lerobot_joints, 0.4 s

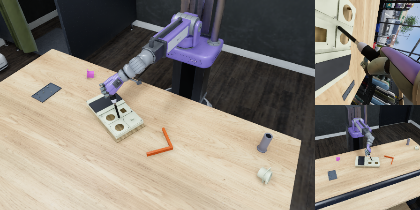R joints 2 93 76 -44 -52 -17, 722 -158 162, 4 -81 -59, 99 13 -11, 0, tips 36 65 102, 19 32 74, 5 29 74, -8 26 70, -18 29 64. Torso joints 530. Base. Camera 1429 524 1021, -63 -33 -71, -47 88 1
{"j1.pos": 1.9, "j2.pos": 93.5, "j3.pos": 75.6, "j4.pos": -44.2, "j5.pos": -52.0, "j6.pos": -16.7, "grip.pos": 0, "thumb_x.pos": 36.4, "thumb_y.pos": 65.4, "thumb_z.pos": 101.6, "index_x.pos": 19.0, "index_y.pos": 31.5, "index_z.pos": 73.6, "middle_x.pos": 5.2, "middle_y.pos": 28.6, "middle_z.pos": 74.4, "ring_x.pos": -7.6, "ring_y.pos": 25.8, "ring_z.pos": 69.7, "little_x.pos": -18.1, "little_y.pos": 28.8, "little_z.pos": 64.3, "t1.pos": 529.9, "forward.pos": 0.0, "left.pos": 0.0, "turn_left.pos": 0.0}

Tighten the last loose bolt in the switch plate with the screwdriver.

{"j1.pos": 1.9, "j2.pos": 93.9, "j3.pos": 75.9, "j4.pos": -43.9, "j5.pos": -52.3, "j6.pos": -17.0, "grip.pos": 0, "thumb_x.pos": 34.0, "thumb_y.pos": 68.6, "thumb_z.pos": 99.6, "index_x.pos": 20.0, "index_y.pos": 31.9, "index_z.pos": 57.0, "middle_x.pos": 5.2, "middle_y.pos": 28.5, "middle_z.pos": 74.2, "ring_x.pos": -7.9, "ring_y.pos": 25.7, "ring_z.pos": 68.5, "little_x.pos": -15.3, "little_y.pos": 29.7, "little_z.pos": 61.7, "t1.pos": 530.1, "forward.pos": 0.0, "left.pos": 0.0, "turn_left.pos": 0.0}
